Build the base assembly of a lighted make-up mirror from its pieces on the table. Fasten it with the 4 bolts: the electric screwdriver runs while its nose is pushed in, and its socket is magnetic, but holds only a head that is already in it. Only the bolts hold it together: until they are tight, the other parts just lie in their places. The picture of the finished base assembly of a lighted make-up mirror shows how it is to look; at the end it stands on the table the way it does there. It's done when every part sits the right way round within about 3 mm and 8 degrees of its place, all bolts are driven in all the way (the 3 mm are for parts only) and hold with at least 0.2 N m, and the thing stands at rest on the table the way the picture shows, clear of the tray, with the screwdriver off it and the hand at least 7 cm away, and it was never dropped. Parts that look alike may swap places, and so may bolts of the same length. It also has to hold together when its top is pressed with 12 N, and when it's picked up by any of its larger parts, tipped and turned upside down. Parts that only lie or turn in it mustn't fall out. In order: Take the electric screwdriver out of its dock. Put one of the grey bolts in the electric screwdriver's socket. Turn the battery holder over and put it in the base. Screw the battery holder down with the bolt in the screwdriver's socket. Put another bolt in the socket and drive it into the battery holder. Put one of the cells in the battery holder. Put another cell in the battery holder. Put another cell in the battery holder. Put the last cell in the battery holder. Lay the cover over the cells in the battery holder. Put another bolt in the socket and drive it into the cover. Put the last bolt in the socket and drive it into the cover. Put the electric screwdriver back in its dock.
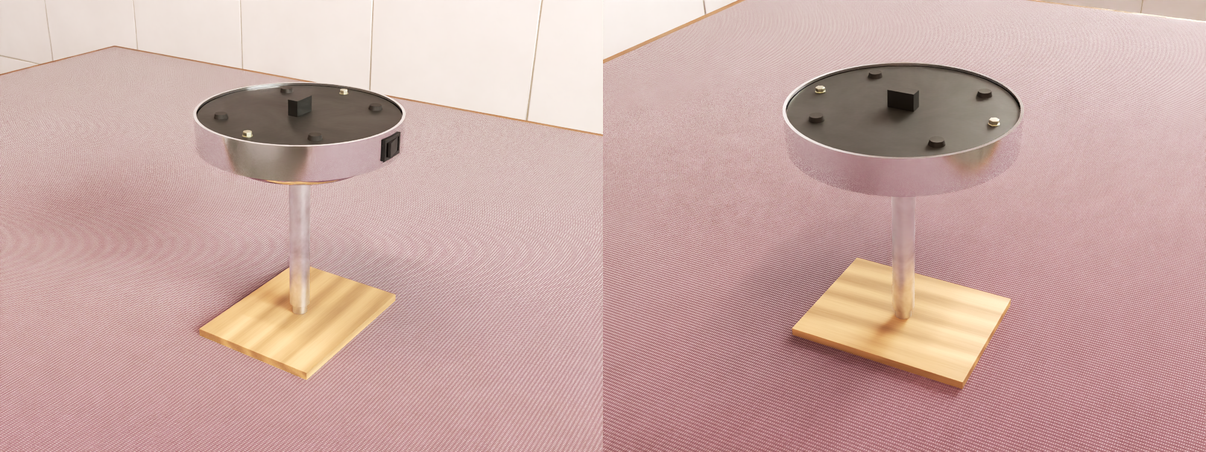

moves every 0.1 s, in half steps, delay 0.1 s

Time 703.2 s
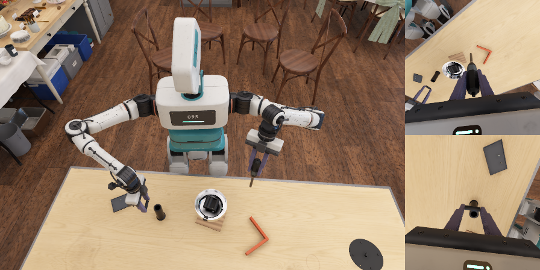C551 R429779371506600500503500600048e365700417 L548723380486595473588500452030e613702431

R565480502499432503500 Le502496503
R564478500498432501500
R561476504498432501500
R560476502498432501500
R563476499497432499500
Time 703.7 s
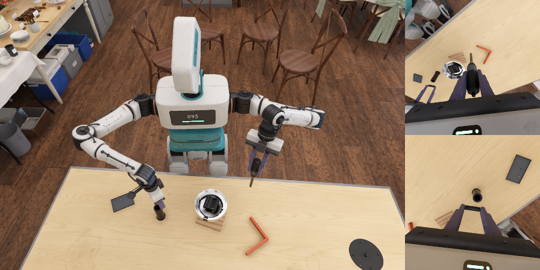C551 R446773371503600503441499581048e377696405 L548723380486595473588500452030e613702431

R563480499500432500500
R561484500498432501500e556492470
R562486501497432499500
R562486501497432499500
R564488500497434499500
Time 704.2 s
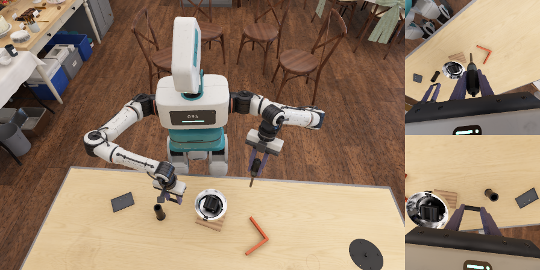C551 R463768370500600503404500529048e392695397 L548723380486595473588500452030e613702431

R566492499497434499500e561496481
R566494499497432499500
R567496498497432499500
R567498498499432498500
R567500498499432498500e564504489
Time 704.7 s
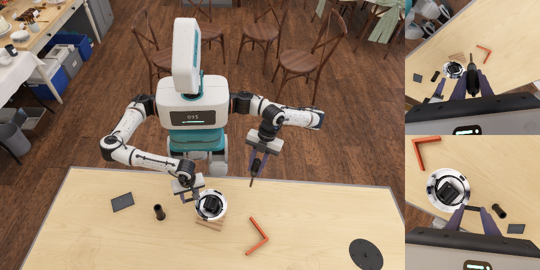C551 R482766369499600501406499465048e409695391 L548723380486595473588500452030e613702431

R567498501496432498500
R565498502496432498500
R562500501498434497500
R558502499499440498500
R547508499499454498500e546506502
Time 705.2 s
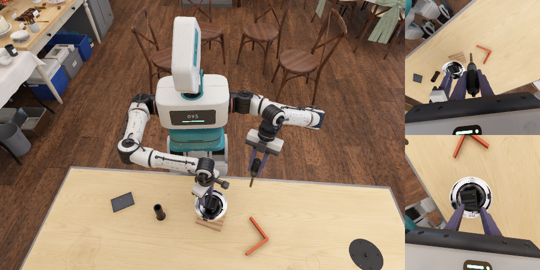C551 R500766369500600500445500416048e426697389 L548723380486595473588500452030e613702431

R529520501499470498500
R513528502499484498500
R506532501
R501526502
R501512502
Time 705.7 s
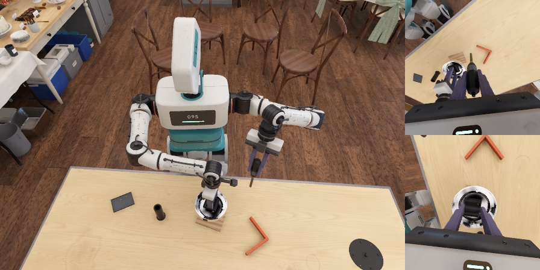C551 R506773369501600500463500407048e433701389 L548723380486595473588500452030e613702431

hold
hold
R500500500500498500500
hold
hold
hold
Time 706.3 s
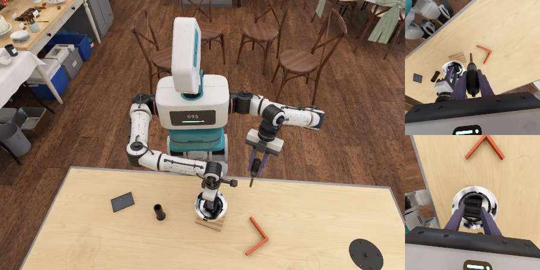C551 R506774370501600499464500407048e433702389 L548723380486595473588500452030e613702431

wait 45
R500502500
R501504502
R503506501
R502506499500498500500
R501506497
hold
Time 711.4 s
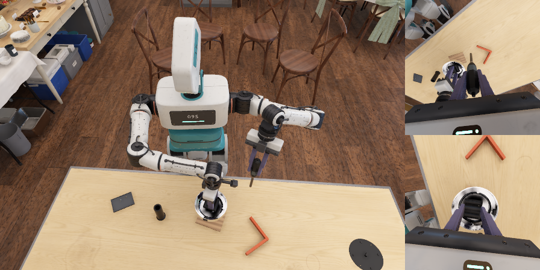C551 R506774370501600500465500406048e434702389 L548723380486595473588500452030e613702431

R499508498
hold
hold
hold
hold
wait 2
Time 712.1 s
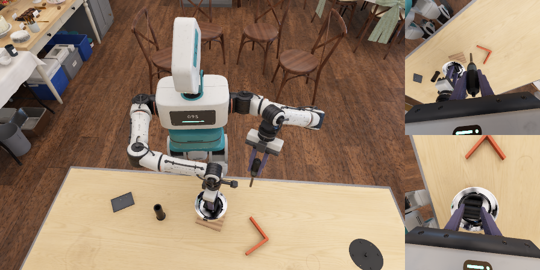C551 R506775369501600499465500406048e434703389 L548723380486595473588500452030e613702431

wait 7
R499498498
R499500498
R499502498
R500506500
R498506501
R498506501
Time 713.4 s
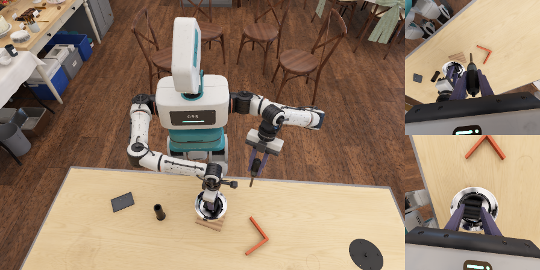C551 R506776369501600500465500406048e433703389 L548723380486595473588500452030e613702431

R501506502
R501504502
hold
hold
hold
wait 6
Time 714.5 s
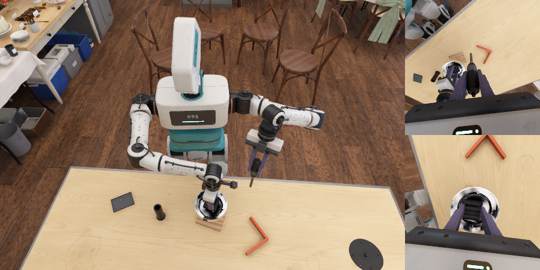C551 R506777369501600499465500406048e433704389 L548723380486595473588500452030e613702431

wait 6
R500500500500500500508
hold
hold
hold
hold
hold
R500498500
R500486500
R500472500
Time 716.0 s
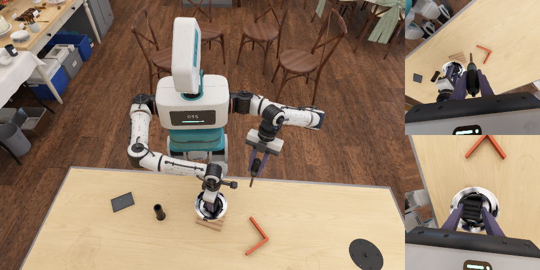C551 R506777369501600500465500406056e433704389 L548723380486595473588500452030e613702431

R500462500e499474503
R501460502
R499468503
R498478504
R498488501
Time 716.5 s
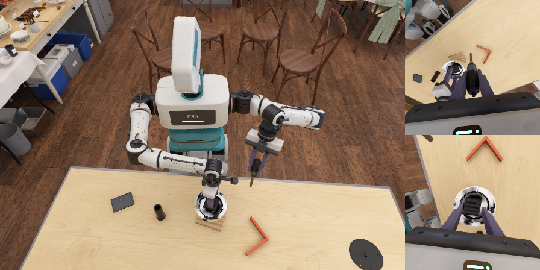C551 R506768370501600499465500406056e433699389 L548723380486595473588500452030e613702431

hold
hold
hold
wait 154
B497500500
B487500500
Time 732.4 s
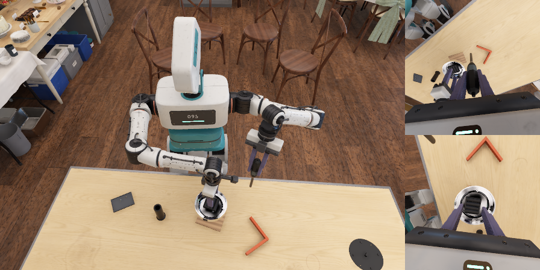C551 R506767370501600500465500406056e433698389 L548723380486595473588500452030e613702431

R499498503 B475500500
B469500500
B475500500
B489500501
R503504493 L501502494 B500500504
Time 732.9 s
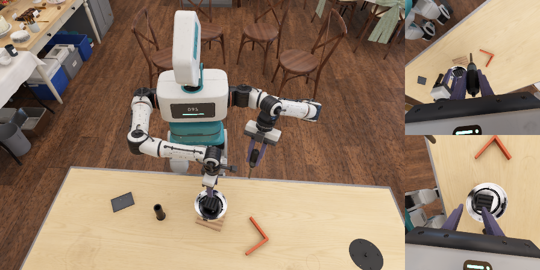C551 R506766382501600499465499406056e433698401 L548723393486595473588499452030e613702443

R508504495500498500500 L506502499503498501500 B503500511
R515500505500496500500 L515498509500496500500 B501500519
R522498510500494500500 L521496518498494501500 B500500526
R524498509500494500500 L521498518500494500500 B500500532
R522500505500494500500e523524502 L518500514502494499500 B500500538
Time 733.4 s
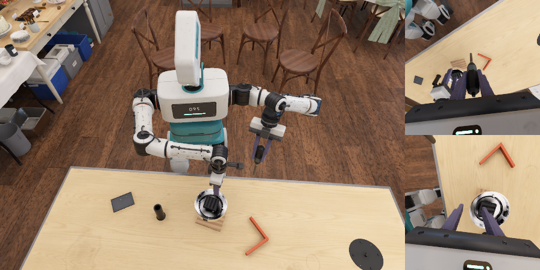C551 R515766384501600499472500404056e441698399 L555723397488595472591500459030e617702453

R518500506e519552500 L518498514500494500500 B500500545
R512502504500502500500e510488505 L518496517500494500500e507500526 B499500551
R503502493500508500500 L516498518500494500500 B499500556
R499496491499510498500e527670514 L514498519 B500500561
R503510512505498504500e519604500 L512500516500496500500e503504520 B500500566
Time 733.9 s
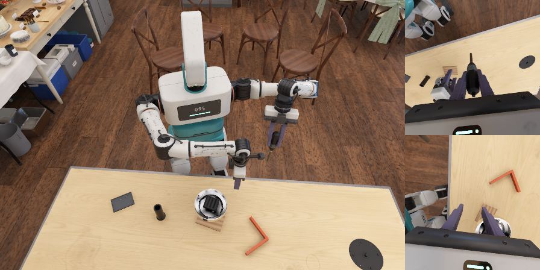C551 R537766392501600500490500401056e462699394 L575723416495595470598500482030e622703483

R498508504 L512498511500494500500 B500500570
R490514518501498509500e512534511 L508496516 B500500574
R568302276456566429500e425134587 L503500517500496500500 B500500577
R512492497501504497500e504490502 L505498511e499502510 B500500579
R502504485504512500500e498524497 L503498512500498500500 B500500581
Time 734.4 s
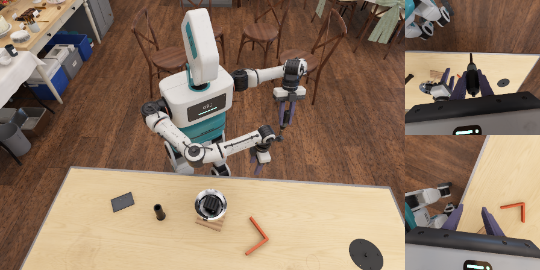C551 R563767414498600500522500402056e492706394 L594723448504595470599500513030e618702527

R494522499507504503500e499522498 L503500505502498499500e498510501 B500500583
R492492505510508501500e506606525 L500494504 B501500583
R492484540510500496500 L500498507500498500500 B500500583
R551456494491496475500e490372487 B500500583
R456542490501502521500e493540504 Le502504499 B500500582
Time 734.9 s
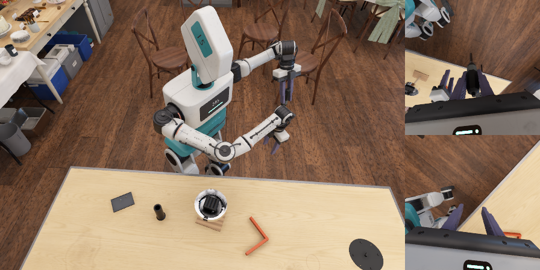C551 R582767444498600506547507412056e522723404 L602723486514595473589499545030e600703568

R439556477505510530500 L497498499 B500500580
R536498440497524488500e466244479 L502502492501502502500 B500500577
R546460533490478469500e510334482 L502494492 B500500575
R449546494501510525500e483598525 L498496497500502500500 B500500572
R512504455501516506500e496518479 L499498491501504497500 B500500568
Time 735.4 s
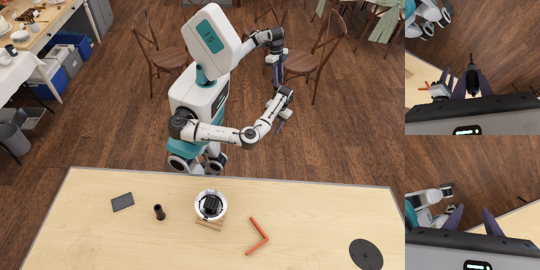C551 R592768477500600500576500435056e547710418 L598723521521595478572500569030e572703598

R568468453504514483500e494398459 L507500481 B500500563
R549456484 L507496481500504500500e516498488 B500500557
R496496498501500497500e497482488 L502500487500504500500 B500500552
R490512492 L508500486500504500500 B500500547
R478512495498494504500e499492494 L512494481500504500500 B500500541
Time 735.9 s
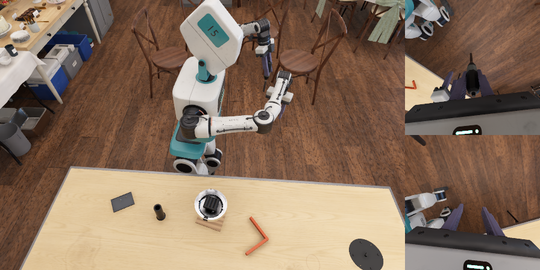C551 R597765498503600501586498449056e562703430 L589724543525595483557499582030e548703614

R486508485498498504500e501594502 L507498481500506500500e515496490 B500500535
R497500488500498500500e502538492 L507498481500506500500 B500500528
R506504480501504502500e500460477 L514498477500506500500e517494489 B500500521
R504498476500506500500e500446474 L511500476500506500500 B500500514
R501502476501506502500e500472477 L512498478500506500500 B500500508
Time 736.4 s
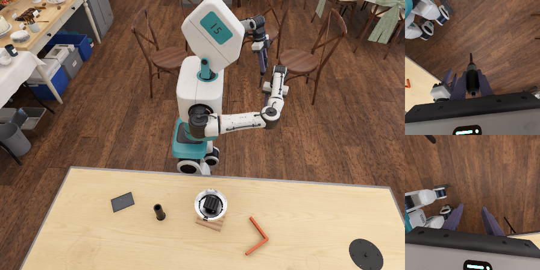C551 R594766509501600501592499462056e570705438 L585723551526595485551499586030e537701618

R505498478500506500500e498474478 L512494478500506500500 B503500502
R503500479500506500500 L509500480500504500500 B510500500
R502500485e499488487 L509500488500504500500 B519500500
R503502493 L508500495 B529500500
R503502498e499484498 B539500500
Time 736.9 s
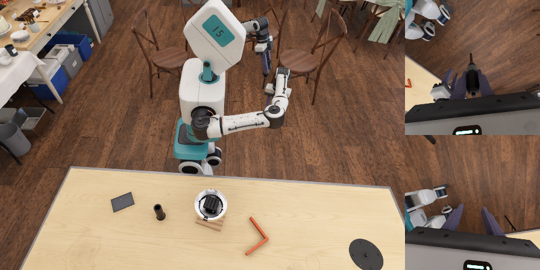C551 R598766504501600501591499459056e574700433 L591723547526595484554499584030e545702615

B547500501
B554500501
R501502502 B559500501
B563500500
R502500499 L502498499 B566500500
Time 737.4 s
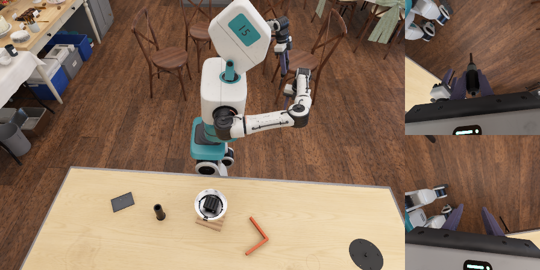C551 R625767503501600501591499459056e601698431 L618723545526595484554499584030e571702614

B568500501
R500500500 L500498500 B567500501
B565500501
B563500501
B559500501
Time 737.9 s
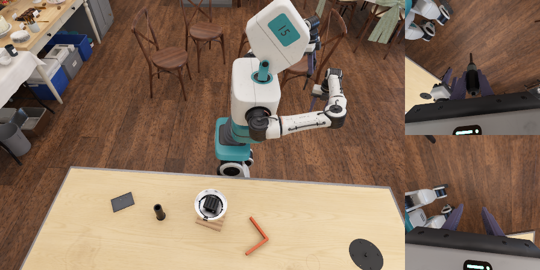C551 R662767501501600501591499459056e637698430 L655723543525595484554500584030e608702612

B553500500
L497498499 B545500500
R497498499 B537500500
B529500500
B520500500
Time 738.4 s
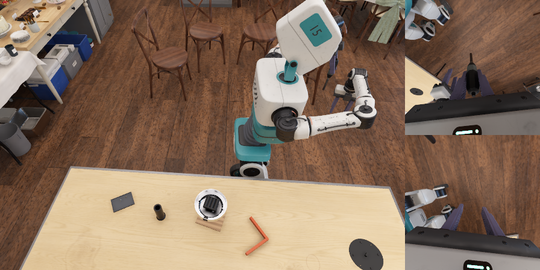C551 R689767500501600501591500459056e665698428 L682723542525595484554500584030e635702610

B510500501
hold
hold
hold
hold
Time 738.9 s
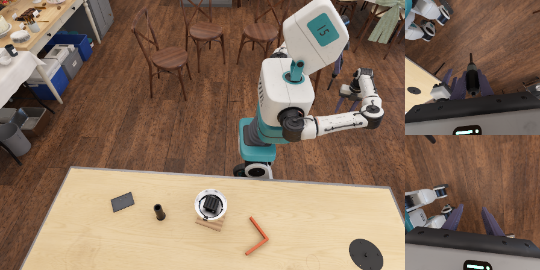C551 R694766499501600501591499459056e671698428 L687723542526595484554500584030e640702610

hold
L500498500
hold
hold
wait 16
R500500496500502500503
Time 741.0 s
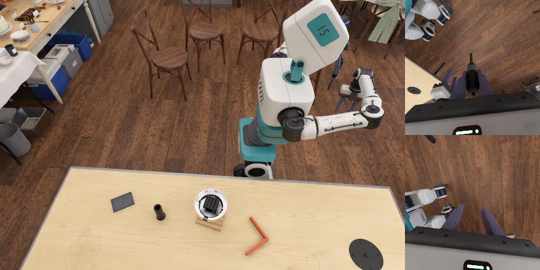C551 R695766499501600501591499459056e671698428 L687723542526595484554500584030e641702610

R498506478500512500503
R498512454500526500503
R500518427500540500503
R498522409500550500493e494502414
R495524404500554500500
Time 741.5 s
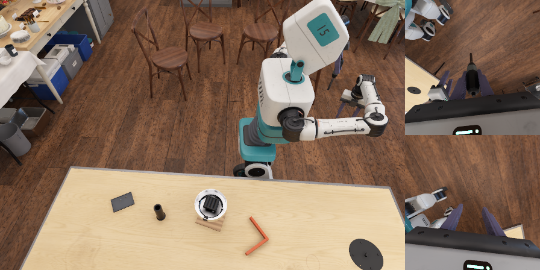C551 R694770487502600501579499439059e671698418 L687723542526595484554500584030e640702610

R494522407500556500492
R493524405499556503500e476504416
R494524403499554503500
R493520398498554501500
R493520398500554500497
